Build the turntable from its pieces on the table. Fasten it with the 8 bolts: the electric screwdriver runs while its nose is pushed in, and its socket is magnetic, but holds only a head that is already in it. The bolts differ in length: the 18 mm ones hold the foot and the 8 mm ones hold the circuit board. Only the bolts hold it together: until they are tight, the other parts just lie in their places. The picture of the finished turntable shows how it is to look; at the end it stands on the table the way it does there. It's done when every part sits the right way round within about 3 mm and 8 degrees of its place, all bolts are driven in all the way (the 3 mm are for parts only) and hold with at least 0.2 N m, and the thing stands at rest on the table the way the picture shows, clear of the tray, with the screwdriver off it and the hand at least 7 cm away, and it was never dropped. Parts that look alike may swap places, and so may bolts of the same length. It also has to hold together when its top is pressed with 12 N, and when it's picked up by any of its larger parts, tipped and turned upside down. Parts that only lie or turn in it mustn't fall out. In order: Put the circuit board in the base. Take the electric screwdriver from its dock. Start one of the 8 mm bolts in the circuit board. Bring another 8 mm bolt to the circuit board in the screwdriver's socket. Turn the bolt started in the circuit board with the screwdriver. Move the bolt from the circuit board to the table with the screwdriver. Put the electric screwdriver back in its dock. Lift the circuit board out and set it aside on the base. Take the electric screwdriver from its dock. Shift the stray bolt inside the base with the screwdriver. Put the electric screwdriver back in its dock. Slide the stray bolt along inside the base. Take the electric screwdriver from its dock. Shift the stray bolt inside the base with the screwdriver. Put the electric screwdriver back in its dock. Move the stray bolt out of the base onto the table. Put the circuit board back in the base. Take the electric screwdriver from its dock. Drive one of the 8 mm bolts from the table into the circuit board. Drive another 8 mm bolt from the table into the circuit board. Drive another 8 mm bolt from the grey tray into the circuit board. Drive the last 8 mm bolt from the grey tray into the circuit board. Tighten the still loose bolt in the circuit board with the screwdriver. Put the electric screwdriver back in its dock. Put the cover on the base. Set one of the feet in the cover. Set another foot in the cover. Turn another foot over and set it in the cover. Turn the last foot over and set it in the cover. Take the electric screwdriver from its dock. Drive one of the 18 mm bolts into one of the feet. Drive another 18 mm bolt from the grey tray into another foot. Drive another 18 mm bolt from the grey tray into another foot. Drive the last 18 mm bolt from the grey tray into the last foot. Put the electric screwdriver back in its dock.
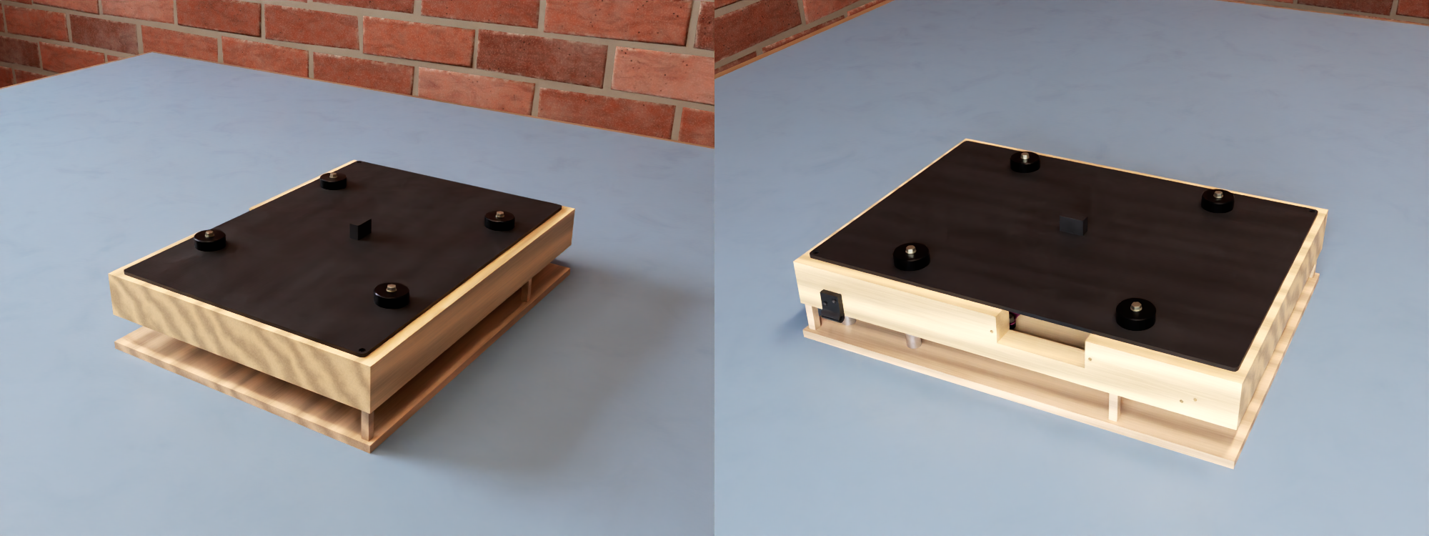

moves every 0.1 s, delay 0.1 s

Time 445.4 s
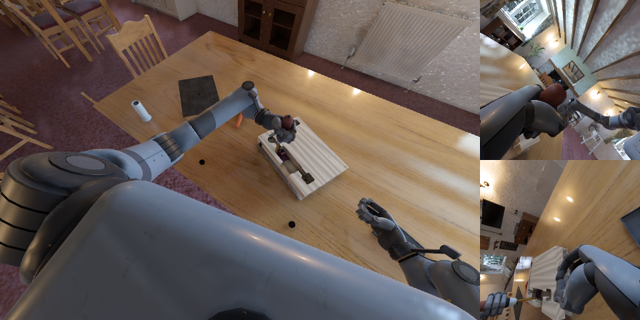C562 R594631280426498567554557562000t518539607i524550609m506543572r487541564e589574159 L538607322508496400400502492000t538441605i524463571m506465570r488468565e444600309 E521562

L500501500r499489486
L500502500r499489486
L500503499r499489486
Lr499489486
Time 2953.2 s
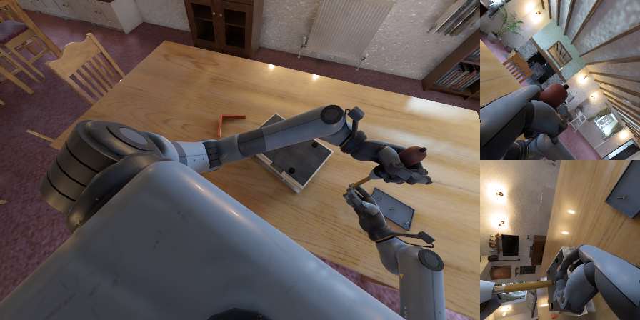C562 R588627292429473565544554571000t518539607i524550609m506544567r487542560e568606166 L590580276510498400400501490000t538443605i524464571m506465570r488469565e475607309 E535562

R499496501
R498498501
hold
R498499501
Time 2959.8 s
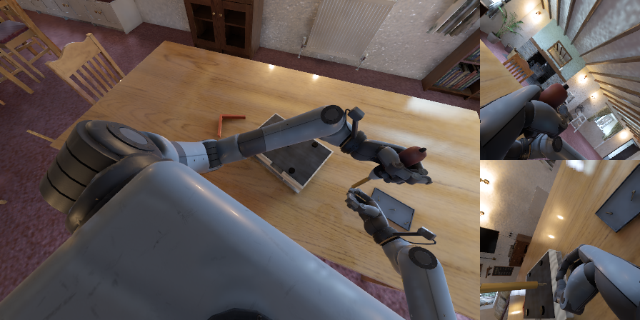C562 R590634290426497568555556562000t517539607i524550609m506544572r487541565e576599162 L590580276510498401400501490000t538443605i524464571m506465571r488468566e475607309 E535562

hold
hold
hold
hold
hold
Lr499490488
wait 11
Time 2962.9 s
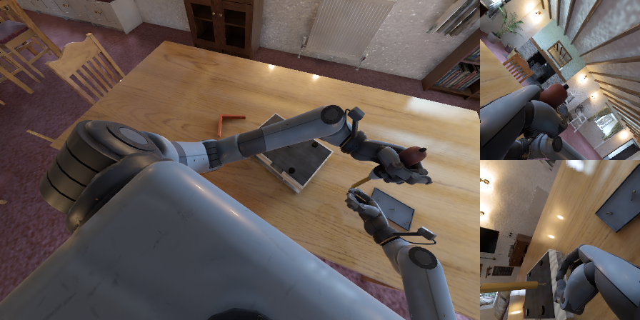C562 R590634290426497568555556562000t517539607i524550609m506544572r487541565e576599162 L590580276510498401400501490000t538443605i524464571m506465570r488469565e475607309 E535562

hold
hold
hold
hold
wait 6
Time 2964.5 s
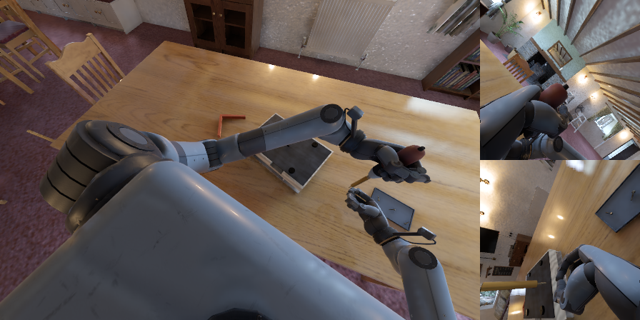C562 R590634290426497568555556562000t517539607i524550609m506544572r487541565e576599162 L590581278510498401400501490000t538443605i524464571m506465570r488469565e474607309 E535562

L496503532
L494503540
L493501544
L492500546r499490489
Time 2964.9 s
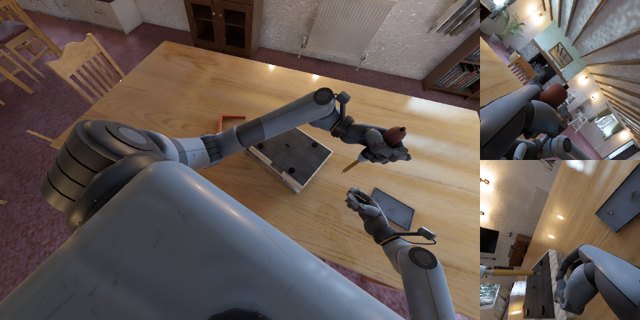C562 R590634290426497568555556562000t517539607i524550609m506544572r487541565e576599162 L587582295510498401401501490000t538443605i524464571m506465570r488469565e474604313 E535562

L493501547
L492503546
L491505545501500501500
L491506542
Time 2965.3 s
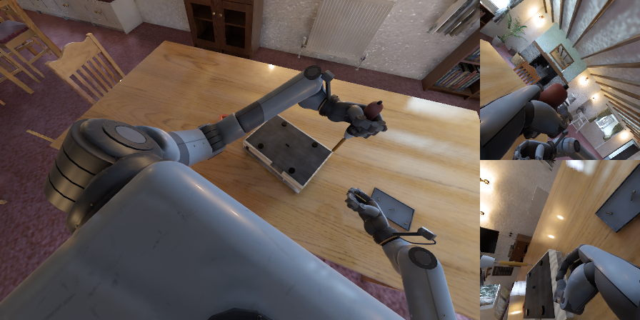C562 R590634290426497568555556562000t517539607i524550609m506544572r487541565e576599162 L584584316510498401401500490000t538443605i524464571m506465570r488469565e476599319 E535562

L491505537501500500500
L493509528
L496514519
L499516509
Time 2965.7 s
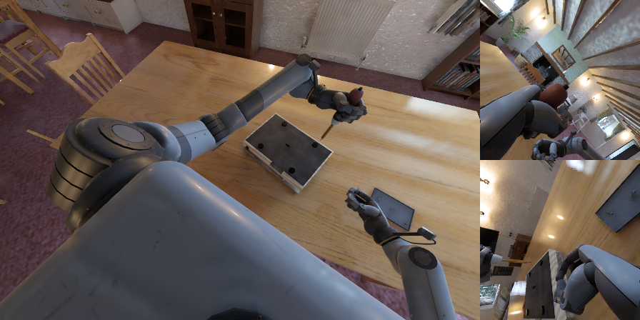C562 R590634290426497568555556562000t517539607i524550609m506544572r487541565e576599162 L581588329510498401401500490000t538443605i524464571m506465570r488469565e479595322 E535562

L500516502
L501512499
L501508498
L500504499
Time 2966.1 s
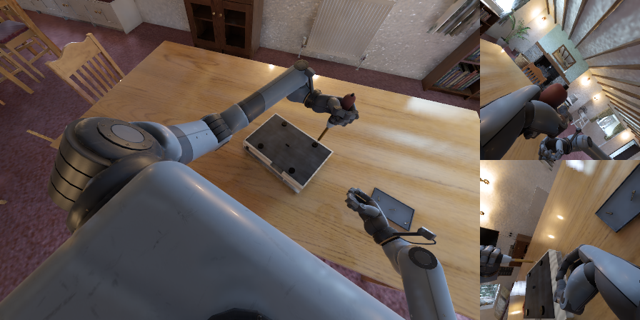C562 R590634290426497568555556562000t517539607i524550609m506544572r487541565e576599162 L581594330510498401401500490000t538443605i524464571m506465570r488469565e480595322 E535562

hold
hold
hold
hold
hold
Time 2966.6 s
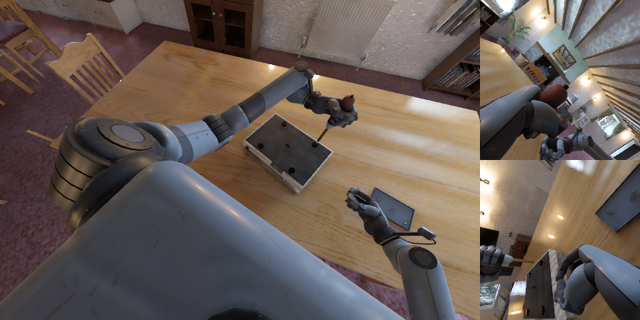C562 R590634290426497568555556562000t517539607i524550609m506544572r487541565e576599162 L581595330510498401401500490000t538443605i524464571m506465570r488469565e480595321 E535562

hold
hold
hold
hold
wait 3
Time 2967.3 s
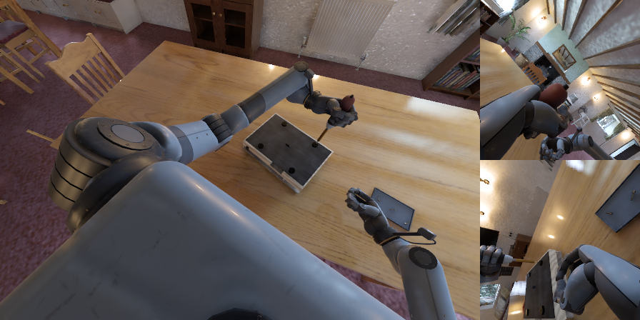C562 R590634290426497568555556562000t517539607i524550609m506544572r487541565e576599162 L581595330510498401401500490000t538443605i524464571m506465570r488469565e480595322 E535562

hold
hold
hold
hold
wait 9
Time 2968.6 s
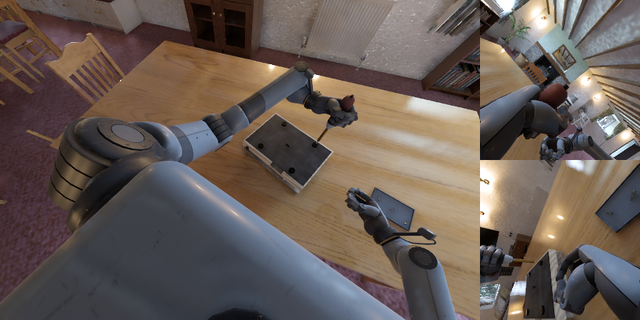C562 R590634290426497568555556562000t517539607i524550609m506544572r487541565e576599162 L581595330510498401401500490000t538443605i524464571m506465570r488469565e480595322 E535562

hold
hold
hold
hold
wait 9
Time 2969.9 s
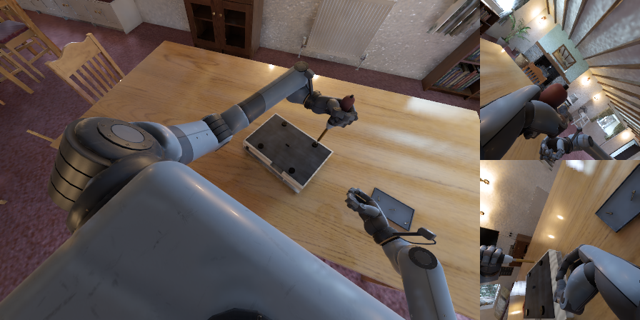C562 R590634290426497568555556562000t517539607i524550609m506544572r487541565e576599162 L581595330510498401401500490000t538443605i524464571m506465570r488469565e480595322 E535562

hold
hold
hold
hold
hold
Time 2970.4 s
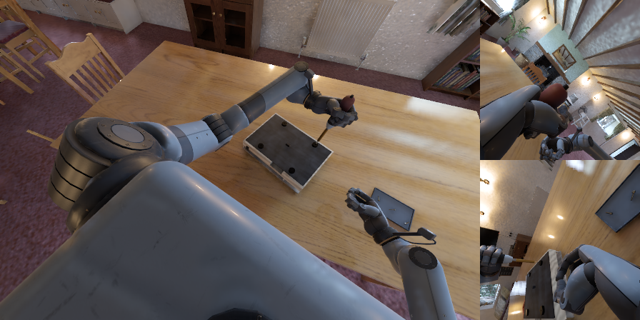C562 R590634290426497568555556562000t517539607i524550609m506544572r487541565e576599162 L581595330510498401401500490000t538443605i524464571m506465570r488469565e480595322 E535562

hold
hold
hold
hold
hold
hold
Lr499490490
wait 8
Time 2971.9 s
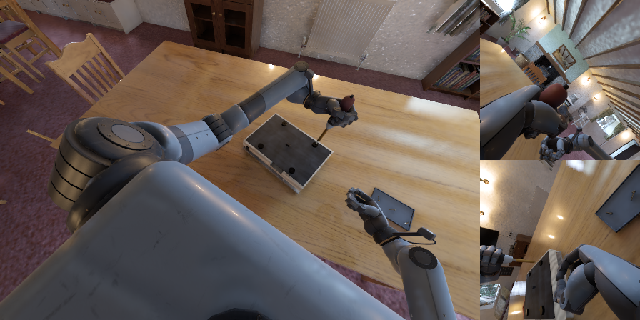C562 R590634290426497568555556562000t517539607i524550609m506544572r487541565e576599162 L581595330510498401401500490000t538443605i524464571m506465570r488468565e480595322 E535562

Lr499490489
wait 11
Li501490487
hold
hold
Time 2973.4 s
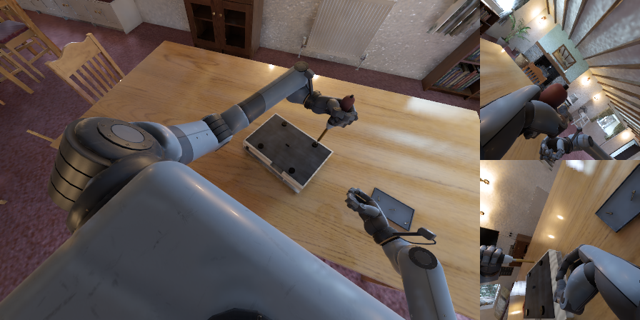C562 R590634290426497568555556562000t517539607i524550609m506544572r487541565e576599162 L581595330510498401401500490000t538443605i524464571m506465570r488468565e480595322 E535562

hold
hold
Li501490486
hold
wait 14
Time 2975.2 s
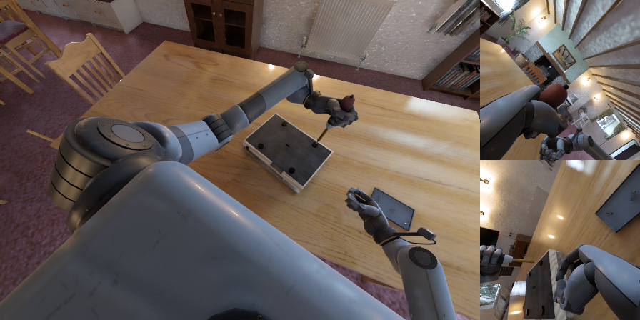C562 R590634290426497568555556562000t517539607i524550609m506544572r487541565e576599162 L581595330510498401401500490000t538443605i524464571m506465570r488468565e480595322 E535562

hold
hold
hold
hold
hold
Li501491485
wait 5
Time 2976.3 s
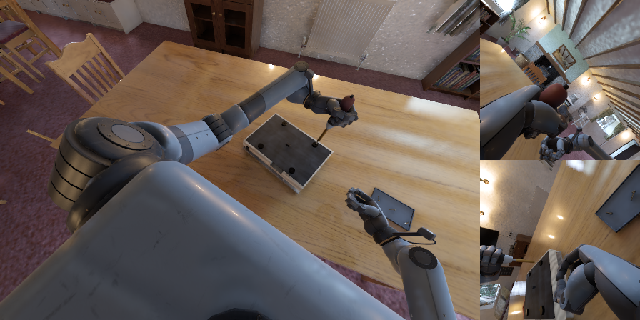C562 R590634290426497568555556562000t517539607i524550609m506544572r487541565e576599162 L581595330510498401401500490000t538443605i524464571m506465570r488468565e480595322 E535562

hold
hold
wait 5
Lm500492488
L499501499e498499502
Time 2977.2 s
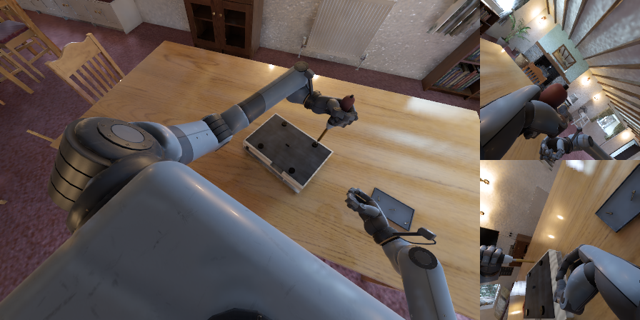C562 R590634290426497568555556562000t517539607i524550609m506544572r487541565e576599162 L581595330510498401401500490000t538443605i524464571m506465570r488468565e480595322 E535562

L498503499501500499500
L498503500
L498503500
L499502499
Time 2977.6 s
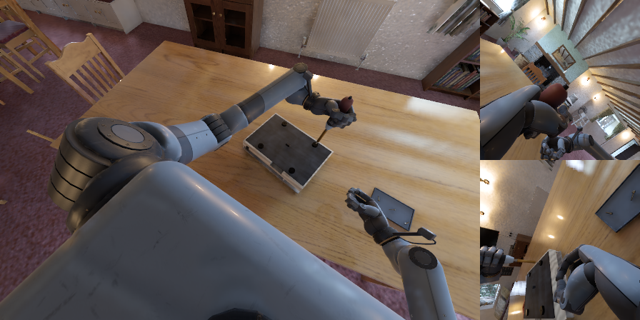C562 R590634290426497568555556562000t517539607i524550609m506544572r487541565e576599162 L580596330510498401401501490000t538443605i524464571m506465570r488468565e480595322 E535562

L500501499
L501500500
L500500501
L499499500
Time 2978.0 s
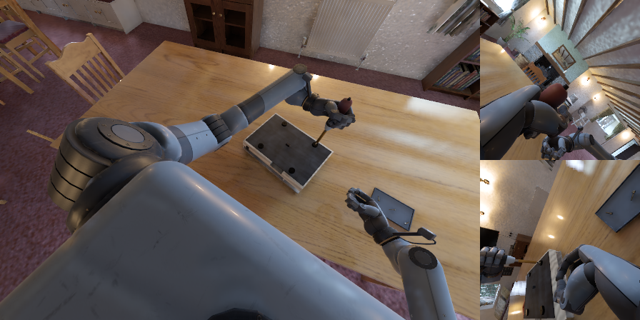C562 R590634290426497568555556562000t517539607i524550609m506544572r487541565e576599162 L581597330510498401401501490000t538443605i524464571m506465570r488468565e480595322 E535562

L498499498
L499499497m500492487r499490488
L500499497
L501499499
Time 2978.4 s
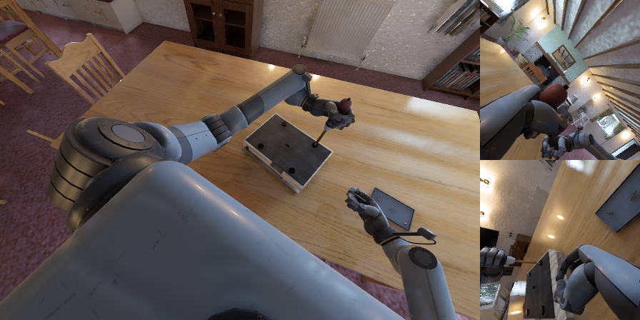C562 R590634290426497568555556562000t517539607i524550609m506544572r487541565e576599162 L580597329510498401401501490000t538443605i524464571m506465570r488469565e479596321 E535562

L502500501r499490489
L501500502
L498499502
L496498500
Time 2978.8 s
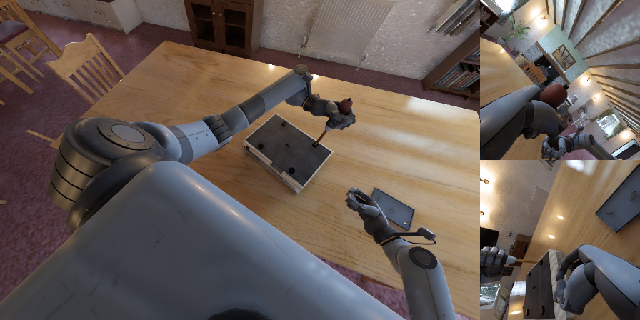C562 R590634290426497568555556562000t517539607i524550609m506544572r487541565e576599162 L581597329510498401401501490000t538443605i524464571m506465570r488469565e480595321 E535562

L496499498
L499499497
L501499497
L503499498
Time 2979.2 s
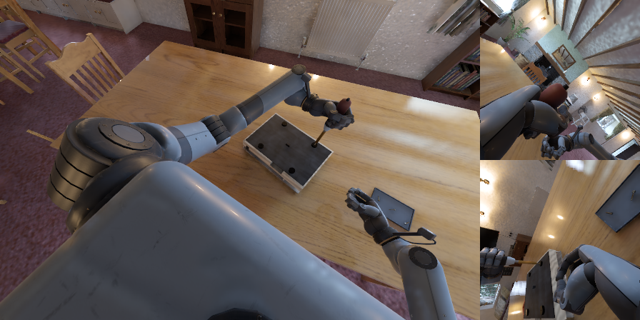C562 R590634290426497568555556562000t517539607i524550609m506544572r487541565e576599162 L580597329510498401401501490000t538443605i524464571m506465570r488469565e479596321 E535562

L503500500
L500501502
L498501502
L498501501
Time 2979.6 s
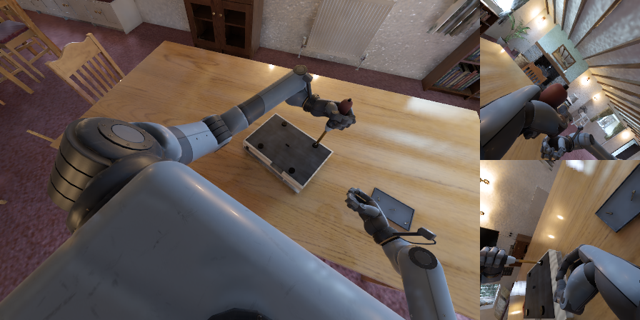C562 R590634290426497568555556562000t517539607i524550609m506544572r487541565e576599162 L580597329510498401401501490000t538443605i524464571m506465570r488469565e480596321 E535562

hold
hold
hold
Lr499490490
hold
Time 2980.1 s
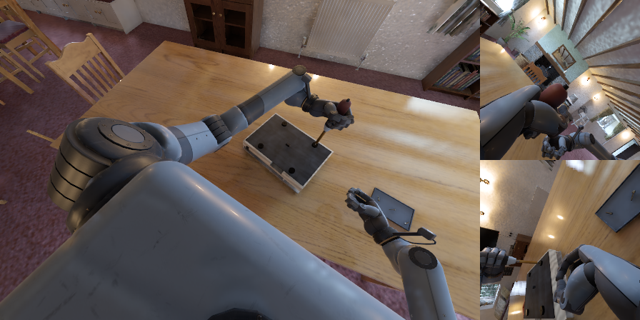C562 R590634290426497568555556562000t517539607i524550609m506544572r487541565e576599162 L580598329510498401401501490000t538443605i524464571m506465570r488469565e480596321 E535562

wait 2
L499500499
Li501490486
L499501499
L499501499
L499501500
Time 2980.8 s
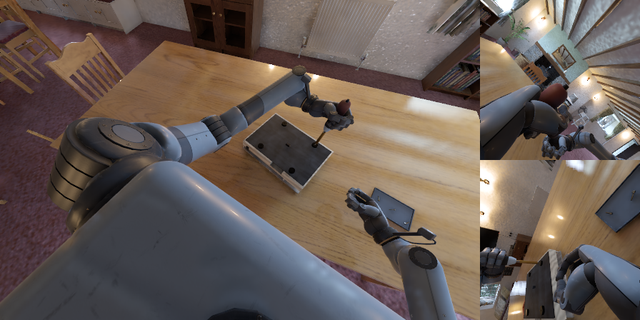C562 R590634290426497568555556562000t517539607i524550609m506544572r487541565e576599162 L580598329510498401401501490000t538443605i524464571m506465570r488469565e479596321 E535562

L499501500
L499500501
L500500501
L499499500
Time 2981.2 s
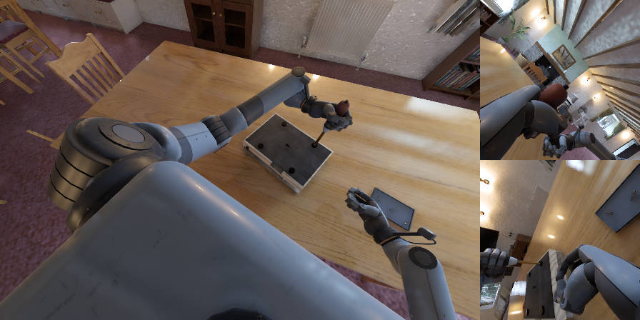C562 R590634290426497568555556562000t517539607i524550609m506544572r487541565e576599162 L580599329510498401401501490000t538443605i524464571m506465570r488468565e479596321 E535562

hold
L499499498
L501499497
L502499499
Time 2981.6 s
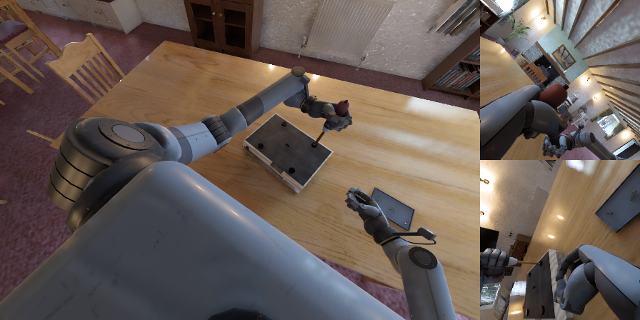C562 R590634290426497568555556562000t517539607i524550609m506544572r487541565e576599162 L579599329510498401401501490000t538443605i524464571m506465570r488468565e479596321 E535562

L502499500
L501500501
L500500501
L498499500r499490489
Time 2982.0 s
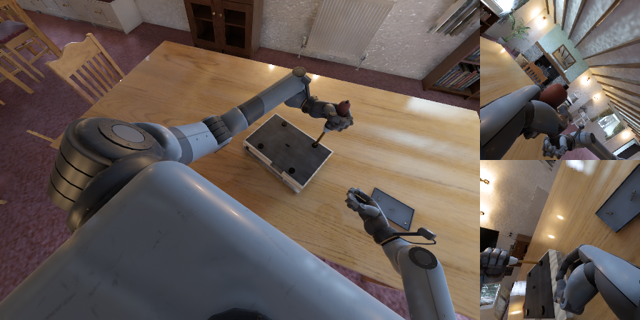C562 R590634290426497568555556562000t517539607i524550609m506544572r487541565e576599162 L580599329510498401401501490000t538443605i524464571m506465570r488469565e480596321 E535562

hold
L499499498
L501499497
L502500498
